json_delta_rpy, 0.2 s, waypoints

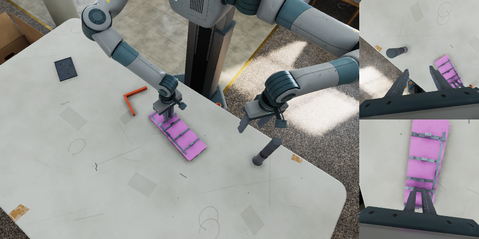R 465 150 45, 0 0 -100, 98 -21 0, 17. L 405 497 275, 0 -4 -100, 80 -60 3, 70. Base. Camera 890 501 1056, -39 -26 -88, -60 80 3

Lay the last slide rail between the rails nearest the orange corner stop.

{"right": {"position": {"x": -0.6, "y": 1.5, "z": -0.1}, "rotation": {"roll": 0.2, "pitch": 0.0, "yaw": 0.2}, "grip": 0.00}, "left": {"position": {"x": -28.8, "y": 108.4, "z": 0.0}, "rotation": {"roll": 1.9, "pitch": 0.2, "yaw": -0.7}}, "base": {"forward": 0.1, "left": 0.6, "turn_left": 0.0}}
